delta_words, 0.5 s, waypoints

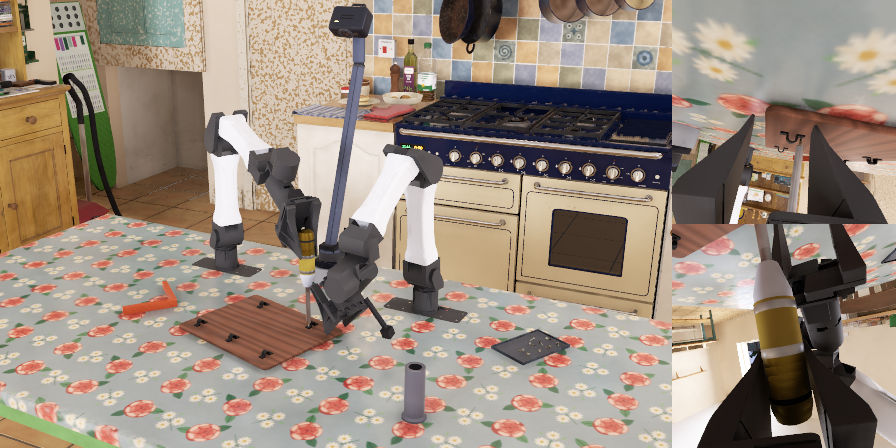R -70 646 1719, 44 48 -76, 87 0 50, 36. L -3 817 1694, -45 75 49, -72 2 -70, 55. Camera 1600, 0 32 95, 100 1 0

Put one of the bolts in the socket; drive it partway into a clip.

R left 2 up 4 away 1 tipaway 0 close 10 L up 1 tipaway 0 open 1
